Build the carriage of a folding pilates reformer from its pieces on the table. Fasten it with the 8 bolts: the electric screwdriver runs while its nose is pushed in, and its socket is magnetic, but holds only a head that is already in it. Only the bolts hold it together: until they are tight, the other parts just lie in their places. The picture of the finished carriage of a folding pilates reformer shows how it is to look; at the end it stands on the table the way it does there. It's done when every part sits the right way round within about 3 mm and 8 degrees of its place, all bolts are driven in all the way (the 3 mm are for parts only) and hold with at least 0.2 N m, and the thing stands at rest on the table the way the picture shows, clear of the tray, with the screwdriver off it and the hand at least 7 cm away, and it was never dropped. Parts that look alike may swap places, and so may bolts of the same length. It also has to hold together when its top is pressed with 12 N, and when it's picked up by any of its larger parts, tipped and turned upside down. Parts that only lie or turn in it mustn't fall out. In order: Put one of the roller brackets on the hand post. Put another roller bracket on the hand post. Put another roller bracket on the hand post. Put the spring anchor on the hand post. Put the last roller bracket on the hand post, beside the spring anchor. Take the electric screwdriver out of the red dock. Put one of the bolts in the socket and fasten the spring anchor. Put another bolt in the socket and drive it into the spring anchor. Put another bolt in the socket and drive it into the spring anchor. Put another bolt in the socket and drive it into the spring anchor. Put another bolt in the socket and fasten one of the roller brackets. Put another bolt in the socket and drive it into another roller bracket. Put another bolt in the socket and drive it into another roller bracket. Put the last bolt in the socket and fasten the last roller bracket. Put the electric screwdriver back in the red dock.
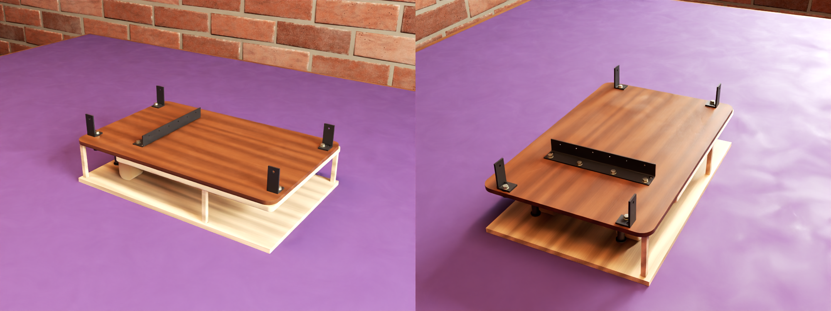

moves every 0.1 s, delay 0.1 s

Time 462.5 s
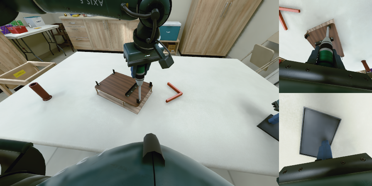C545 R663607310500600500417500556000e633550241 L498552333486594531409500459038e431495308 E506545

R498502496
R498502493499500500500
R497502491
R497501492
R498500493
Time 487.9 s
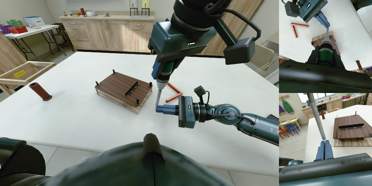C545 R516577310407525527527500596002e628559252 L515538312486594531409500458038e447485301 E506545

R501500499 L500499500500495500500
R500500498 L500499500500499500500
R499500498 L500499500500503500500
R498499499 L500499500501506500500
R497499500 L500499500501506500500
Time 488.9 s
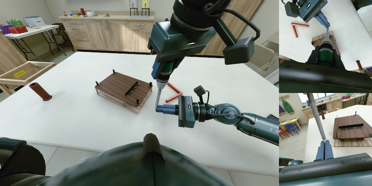C545 R516577310407525527527500596002e628559252 L514538312486594531409500459038e447485301 E506545

R501499499 L500499499499499500500
R500499499 Le500498498
L500500500
L500500500500500500500
hold
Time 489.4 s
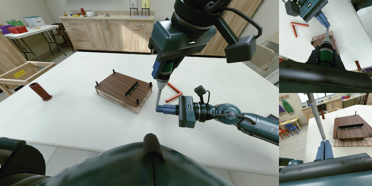C545 R516577310407525527528500596002e628559252 L515538312486594531410500457038e448484300 E506545

hold
hold
hold
R500499500500500501500
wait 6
R500500500 L500499499
R500501499
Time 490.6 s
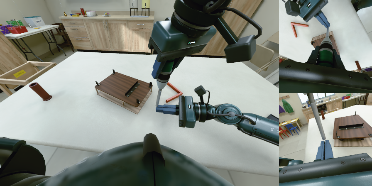C545 R516577310407525527528500596002e628559252 L515538312486594531410500457038e448484300 E506545

R500503499 L499498500500501499500
R500505500 L496497501499502496500
R500508500 L492496503498504492500
R500508499500500500500 L487497505497507487500
R500506500 L481498506497510482500
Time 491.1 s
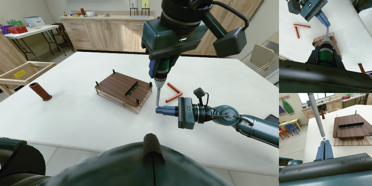C545 R516579309407524527528500596002e628560252 L512537312496596529408508462038e442485301 E506545

R499504500 L477499507497512478500
L475499507497513476500
R500501500 L475498507498512477500
L478497507499510479500e444537488
L482497506499508483500
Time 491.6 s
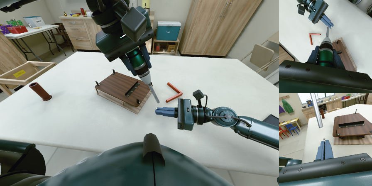C545 R516581309407524527528500596002e628561251 L499537316541588521413545481038e407502303 E506545

L488498504499506489500
L493499502500503494500
hold
L499498500
L500499500
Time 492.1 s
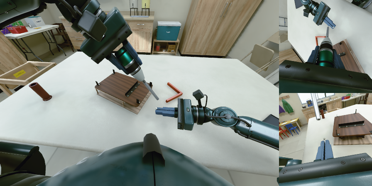C545 R516581309407524527528500596002e628561251 L495536318556581517420558487038e393513298 E506545

hold
hold
L500499500500500499500
hold
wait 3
L502499499500500502500
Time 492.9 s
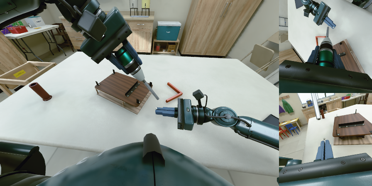C545 R516581309407524527528500596002e628561251 L495536318556581517420558487038e393513298 E506545

L505499497500499505500
L511499496501496509500
L516499495502494514500
L520499493502493519500
L524497492502491523500e563456505
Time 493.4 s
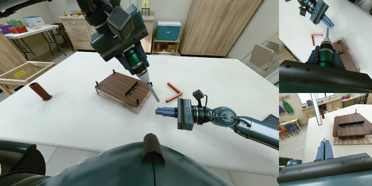C545 R516581309407524527528500596002e628561251 L500536316539589522412543482038e403505302 E506545

L526497492504490524500
L525498492505490523500
L521500493504492519500
L516502495503494514500
L510504497502497509500
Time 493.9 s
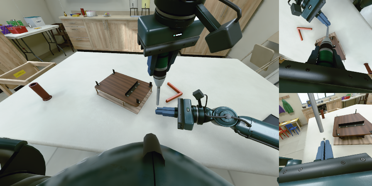C545 R516581309407524527528500596002e628561251 L513536312496595531405506468038e438486302 E506545

L505504498501499504500
L501503499
L500501500500500500500
L500499500
hold
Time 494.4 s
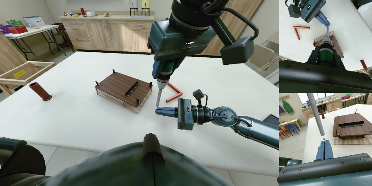C545 R516581309407524527528500596002e628561251 L515538312489594532406501466038e446485301 E506545

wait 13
R500499500 L500499500500499500500
R501497500 L500500500500498500500
R501494500 L500500499500498500500
R500493500 L500499499500497500500
R500494500 L499499500500497500500
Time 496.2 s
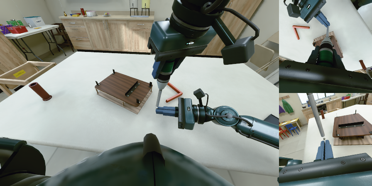C545 R516579310407524527528500596002e628561251 L515538312488594531407501464038e447485301 E506545

R501495500 L500499500500498500500
R501496500 L500499500500496500500
L500499500500494500500
R500499500501500500500 L499500500500497500500
R500499499 L499500500500501500500
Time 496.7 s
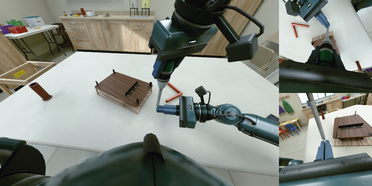C545 R516577310407524527528500596002e629559251 L515537312486594530410501457038e448484300 E506545

L500500500500504500500
R499499499 L501500500500506500500
R499500500 L500499500500506501500
R499500501 L500499500500504501500
L500499500500500500500
